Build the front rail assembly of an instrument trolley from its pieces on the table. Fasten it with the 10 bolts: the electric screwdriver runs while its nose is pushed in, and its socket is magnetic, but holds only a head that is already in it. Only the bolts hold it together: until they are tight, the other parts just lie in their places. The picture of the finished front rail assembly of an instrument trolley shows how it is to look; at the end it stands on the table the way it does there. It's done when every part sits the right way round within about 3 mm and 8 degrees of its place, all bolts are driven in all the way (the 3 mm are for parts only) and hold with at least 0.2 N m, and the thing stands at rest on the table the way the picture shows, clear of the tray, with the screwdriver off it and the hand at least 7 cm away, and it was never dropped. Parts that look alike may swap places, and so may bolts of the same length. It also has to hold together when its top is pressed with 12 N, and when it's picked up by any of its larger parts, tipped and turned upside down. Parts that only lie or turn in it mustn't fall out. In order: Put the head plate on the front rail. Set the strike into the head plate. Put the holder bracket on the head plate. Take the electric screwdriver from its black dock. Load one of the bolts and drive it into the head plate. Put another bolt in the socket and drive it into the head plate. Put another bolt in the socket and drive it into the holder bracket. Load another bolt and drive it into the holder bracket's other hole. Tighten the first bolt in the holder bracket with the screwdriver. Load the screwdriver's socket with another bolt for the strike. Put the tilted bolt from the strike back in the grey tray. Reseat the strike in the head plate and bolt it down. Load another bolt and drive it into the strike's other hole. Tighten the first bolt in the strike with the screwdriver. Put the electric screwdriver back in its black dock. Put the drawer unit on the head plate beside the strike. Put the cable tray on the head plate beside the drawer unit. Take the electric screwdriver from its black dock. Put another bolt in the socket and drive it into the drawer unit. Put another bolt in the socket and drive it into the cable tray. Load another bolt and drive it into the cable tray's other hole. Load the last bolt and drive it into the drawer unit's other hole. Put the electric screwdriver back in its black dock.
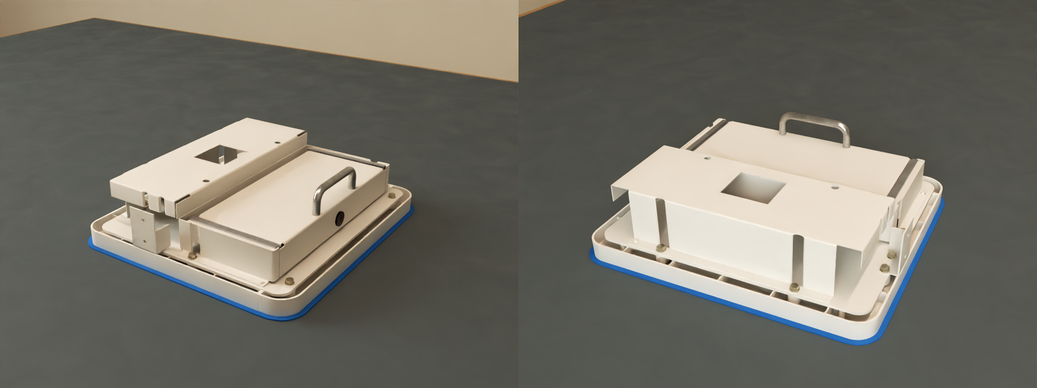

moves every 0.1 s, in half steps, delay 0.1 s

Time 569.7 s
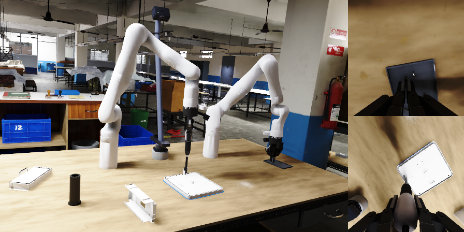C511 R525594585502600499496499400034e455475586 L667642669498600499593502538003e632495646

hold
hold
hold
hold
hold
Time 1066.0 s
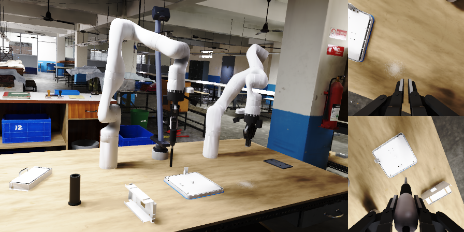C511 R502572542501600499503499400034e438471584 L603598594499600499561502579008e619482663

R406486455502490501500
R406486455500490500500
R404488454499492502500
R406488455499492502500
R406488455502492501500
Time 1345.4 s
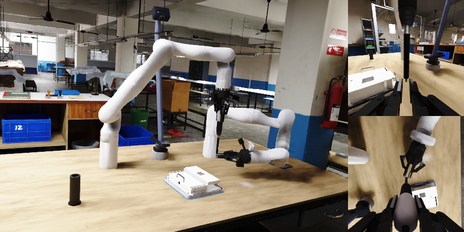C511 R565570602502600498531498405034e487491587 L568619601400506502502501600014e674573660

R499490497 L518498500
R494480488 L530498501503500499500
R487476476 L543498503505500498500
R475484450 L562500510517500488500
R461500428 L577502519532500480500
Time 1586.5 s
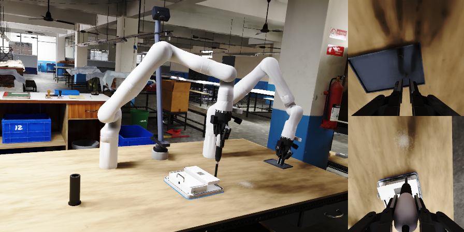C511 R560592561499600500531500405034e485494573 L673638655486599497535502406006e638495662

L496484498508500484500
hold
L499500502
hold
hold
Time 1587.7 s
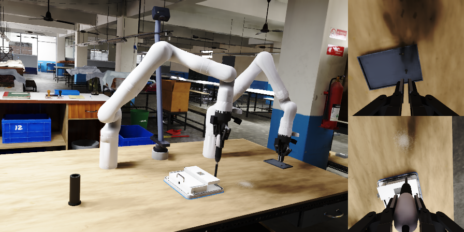C511 R560592561499600500531500405034e485494573 L673634654498600501535502406008e629489658

L500500500
hold
hold
hold
hold
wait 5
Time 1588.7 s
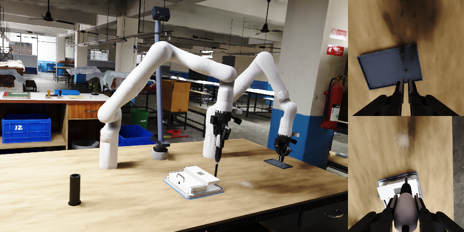C511 R560592561499600500531500405034e485494573 L673634654498600502535502407008e629489657

hold
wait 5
R498502499499500497500
R496506500
R496508500
R500504500
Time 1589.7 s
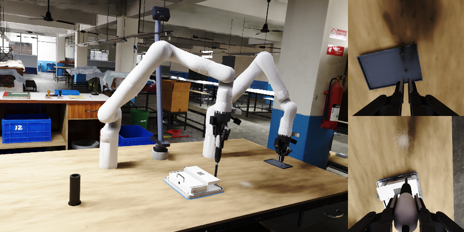C511 R559593561500600499531499405034e484493573 L673634654498600501535502407008e629489658

R500504500
R500506500
R500506500
R500508500
hold
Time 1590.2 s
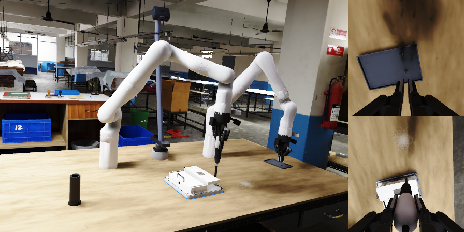C511 R559594561500600499531499405034e484493573 L673634654498600501535502407008e629489658

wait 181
R500502500
R500496500
R500496500
R500492500
hold
hold
hold
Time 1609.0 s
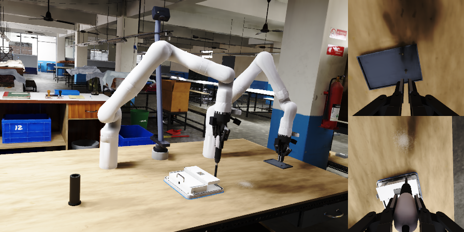C511 R559593561500600499531499405034e484493573 L673634654498600501535502407008e629489658

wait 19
R501498498
R502498496502500501500
hold
R501502498
R502502501
R500504500
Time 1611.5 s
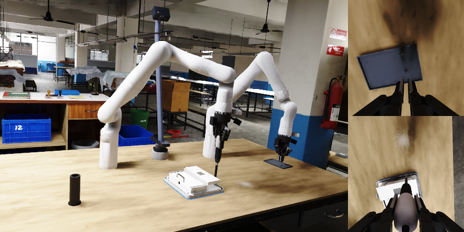C511 R559593561500600500531500405034e485493572 L673634654498600502535502407008e629489658

R500504500
R500504500
R500506500
R500508500
hold
hold
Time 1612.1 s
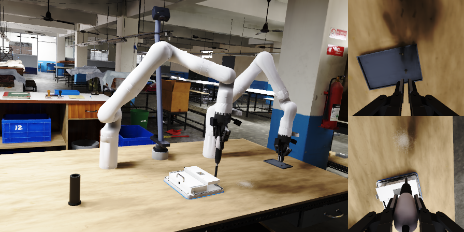C511 R560594561499600500531500405034e485494572 L673634654498600501535502407008e629489658

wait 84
R499504502
R499500502
R499496502
R500494500
R500492500
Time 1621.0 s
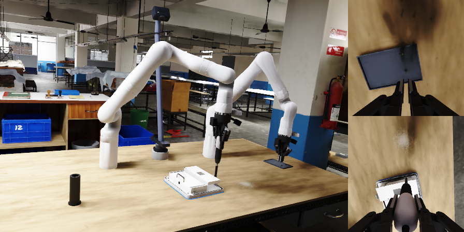C511 R560594561500600500531500405034e485494572 L673634654498600501535502407008e629489658

R500494500497500501500
R499496502
hold
hold
hold
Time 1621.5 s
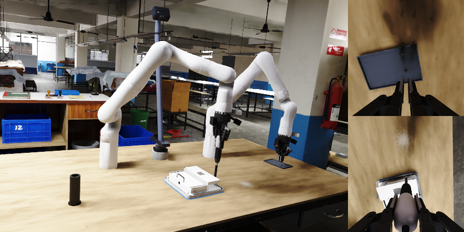C511 R559593561499600499531499405034e485493573 L673634654498600501535502407008e629489658

hold
hold
R499498502
hold
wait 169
R500500500
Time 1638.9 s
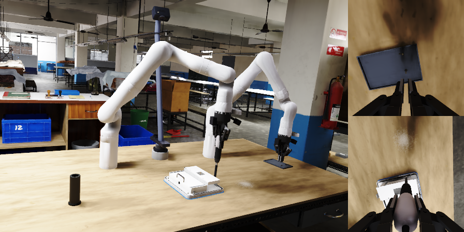C511 R559593561499600499531499405034e485493573 L673634654498600501535502407008e629489658

R500502500
R500504500
R500504500
R500504500
R500504500
R500504500
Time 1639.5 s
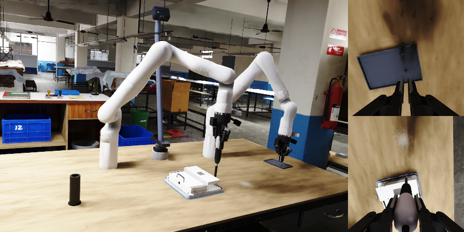C511 R559595561499600499531499405034e485494573 L673634654498600501535502407008e629489658

hold
hold
hold
hold
hold
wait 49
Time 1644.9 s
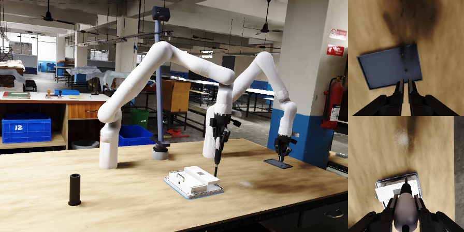C511 R559595561499600499531499405034e485494573 L673634654498600501535502407008e629489658

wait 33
R500502500
R500508500
R498514499
R498518499
R498518499
hold
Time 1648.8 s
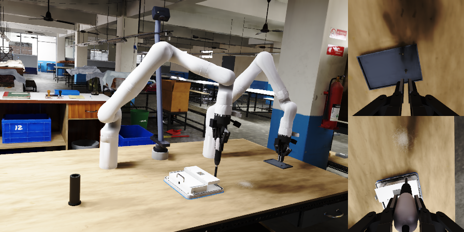C511 R559596561499600499531499405034e485494572 L673634654498600501535502407008e629489658

R497516501
hold
R497516501
hold
hold
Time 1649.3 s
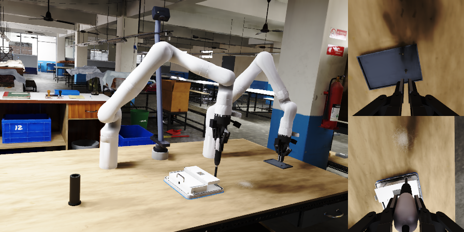C511 R559596561499600499531499405034e486494573 L673634654498600501535502407008e629489658

hold
hold
R498516499
hold
hold
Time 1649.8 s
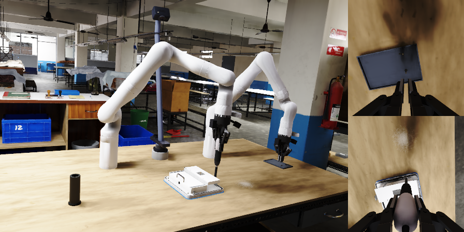C511 R559597561499600499531499405034e486494573 L673634654498600501535502407008e629489658

R497516501
hold
hold
R498516499
hold
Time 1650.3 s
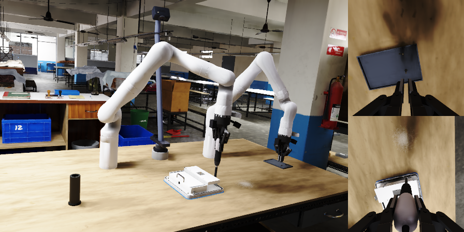C511 R559597561499600499531499405034e486494572 L673634654498600501535502407008e629489658

R498518499
hold
hold
hold
hold
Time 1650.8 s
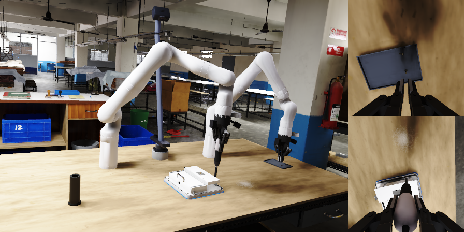C511 R559597561499600499531499405034e486494572 L673634654498600501535502407008e629489658

hold
hold
hold
hold
R497518501
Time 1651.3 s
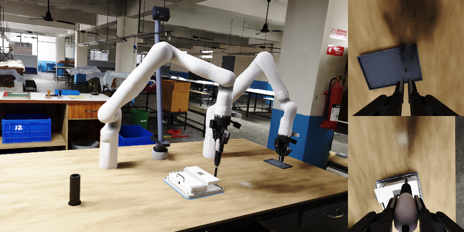C511 R559597561499600499531499405034e486494572 L673634654498600501535502407008e629489658

hold
hold
hold
R498516499
hold
hold
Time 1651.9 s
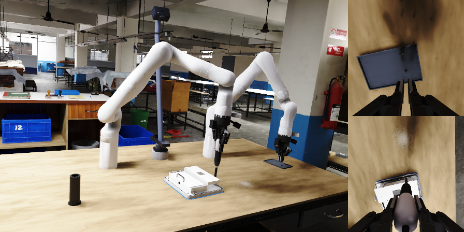C511 R559597561499600499531499405034e486494572 L673634654498600501535502407008e629489658

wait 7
R497512501
R497500501
R497486501
R500480500
R500474500
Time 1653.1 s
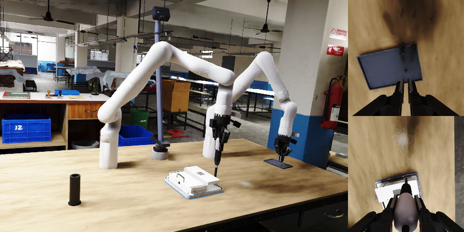C511 R559596561500600499531499405034e485494572 L673634654498600501535502407008e629489658

R500480500
hold
hold
hold
hold
R500498500499500502500
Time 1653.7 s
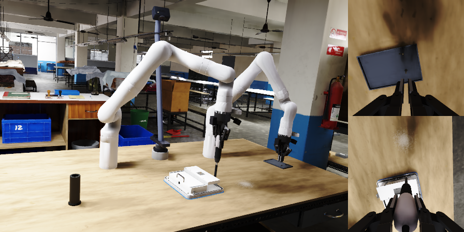C511 R559593561499600499531499405034e485493573 L673634654498600501535502407008e629489658

hold
hold
hold
hold
hold
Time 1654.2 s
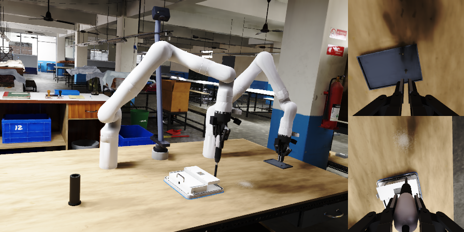C511 R559593561499600499531499405034e485493573 L673634654498600501535502407008e629489658

hold
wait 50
L500504500
L502512501
L502520501
L504524502500502500500
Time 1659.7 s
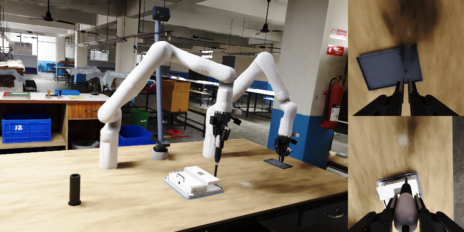C511 R559593561499600499531499405034e485493573 L673635654498600502535502407008e630490657

L501524503
L501522503
L500518500
L500514500
L501508498
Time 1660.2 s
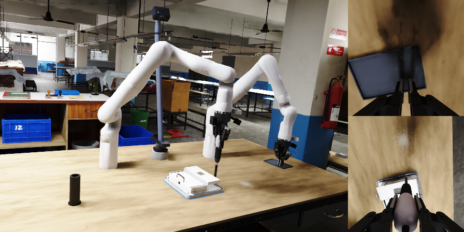C511 R559593561499600499531499405034e485493573 L673641655498600502535502406008e635493657

hold
L500506500500500500495
hold
hold
L500500500
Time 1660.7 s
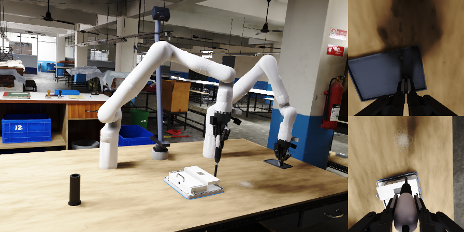C511 R559593561499600499531499405034e485493573 L673642655499600501535502406002e635493657

hold
L500504500
hold
hold
L498504499500500500508
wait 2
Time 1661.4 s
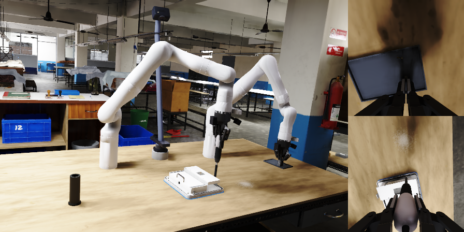C511 R559593561499600499531499405034e485493573 L673642655499600502535502406002e635493657

hold
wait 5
Le501506485
hold
hold
hold
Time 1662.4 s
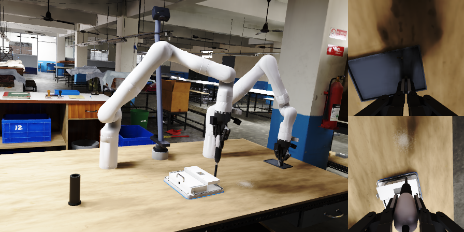C511 R559593561499600499531499405034e485493573 L673642655499600501535502406003e634494655

hold
hold
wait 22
L500492500
L500466500
L500434500
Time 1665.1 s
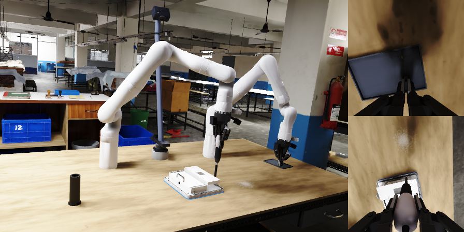C511 R559593561499600499531499405034e485493573 L673641655498600502535502406003e634493655

L498410499499502502500
L486414491499512506500
L475430477500528513500
L461458466499542520500
L455480463499548521500
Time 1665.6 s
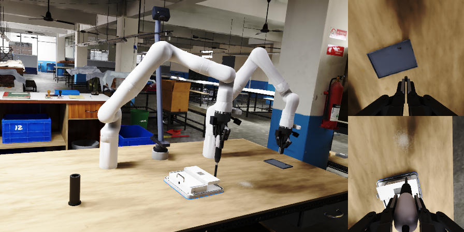C511 R559593561499600499531499405034e485493573 L669620652493600501521503402003e621484658

L455494463496548522500
L455502461493548523500
L455502463491546523500
L453502464490546522500
L455500465485546522500
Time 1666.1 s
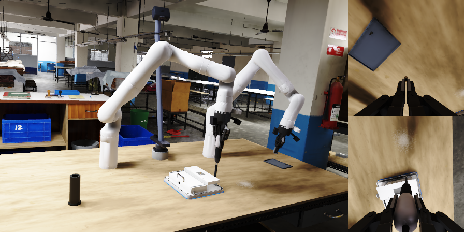C511 R559593561499600499531499405034e485493573 L657619643475597504477498403003e624486657

L452502466484546524500
L454502467483544521500
L452502466483542523500
L454502467481542522500
L453502469478542523500
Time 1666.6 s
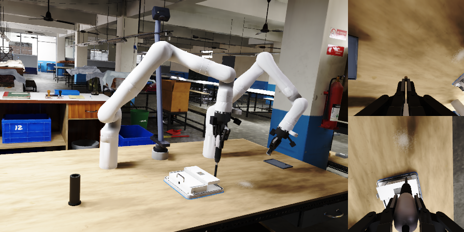C511 R559593561499600499531499405034e485493573 L645619634457590504442476422003e630490657

L450502470476542522500
L450502470476540522500
L452500471474538521500
L451500472474538523500
L451500472471536524500
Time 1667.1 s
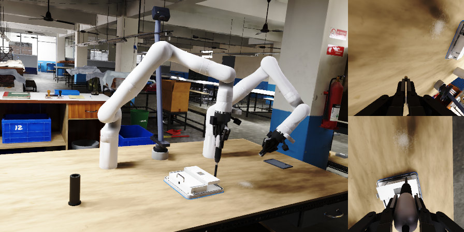C511 R559593561499600499531499405034e485493573 L632619626442581504426449457003e638496657

L451500472469536523500
L452502475467534522500
L452502475467534522500
L449502476467532522500
L449500476466530521500
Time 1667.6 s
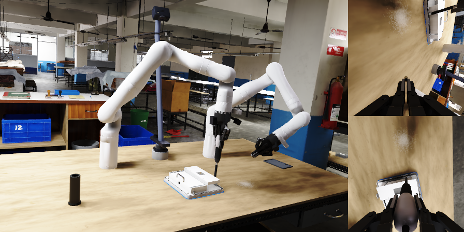C511 R559593561499600499531499405034e485493573 L619619619427569505431427500003e647505657

L449500476463528522500
L450500479462528524500
L450500479462526524500
L449500478461524521500
L448500480459524520500
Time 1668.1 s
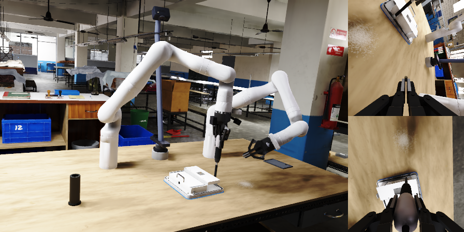C511 R559593561499600499531499405034e485493573 L605620612416553504453423542003e656517658

L450500480458522522500
L451500481458520524500
L449500482458518524500
L447500481457516521500
L448500484457514521500
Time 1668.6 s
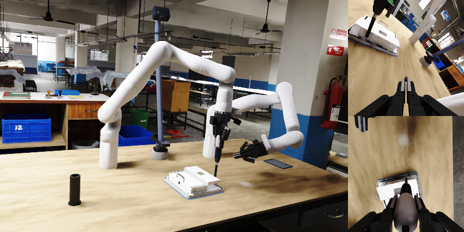C511 R559593561499600499531499405034e485493573 L591620607407536504480440577003e665533658

L450500485456514523500
L450500485454512522500
L448500484454510522500
L447498486454506522500
L449500487457504521500
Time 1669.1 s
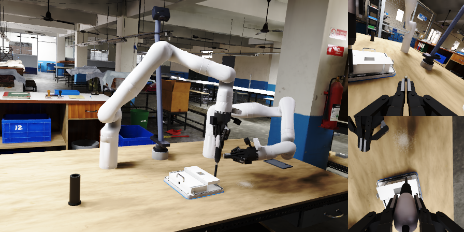C511 R559593561499600499531499405034e485493573 L577620603402517503499475597003e672555658

L454500489460504519500
L469500492472502513500
L487498496
L498500499497500501500
hold
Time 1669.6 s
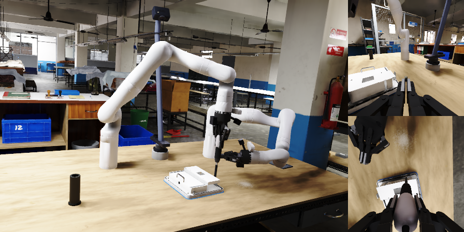C511 R559593561499600499531499405034e485493573 L568619600400506503503501600003e674572659

hold
hold
hold
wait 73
R500492500
R500474500
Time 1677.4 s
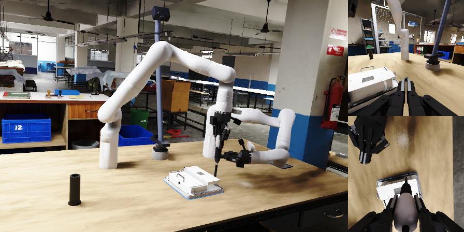C511 R559593561499600499531499405034e485493573 L568620600400506503503501600003e674572659

R498452499
R498428499
R499412506
R506406525
R509418551
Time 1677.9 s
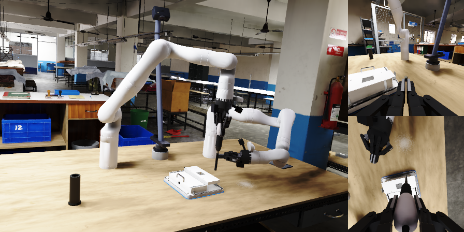C511 R559579561499600499531499405034e483491575 L569620600400506503503501600003e674572659

R512448577
R516472596
R518484606501500498500
R517484603
R517484599
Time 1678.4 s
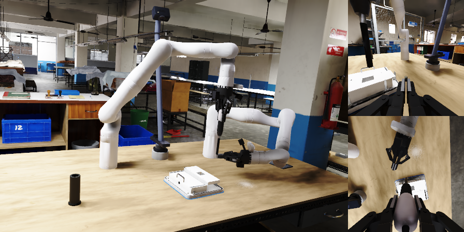C511 R563566585499600499531499405034e485490584 L569620600400506503503501600003e674572658

R516492587
R509510555
R504520524503500499500
R501516507
hold
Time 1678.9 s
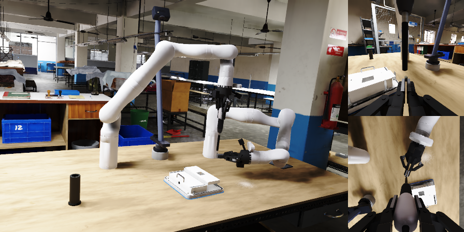C511 R566567601499600499531499405034e488491592 L568620600400506503503501600003e674572659

hold
hold
Le501520512
hold
hold
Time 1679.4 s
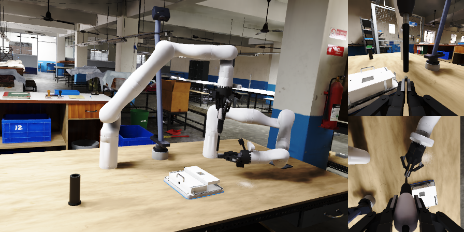C511 R566567601500600500531500405034e488491592 L569620601400506503503501600003e674574660

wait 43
R501500498
R502506496
R503510495
R502510496 L500498500
R501506498
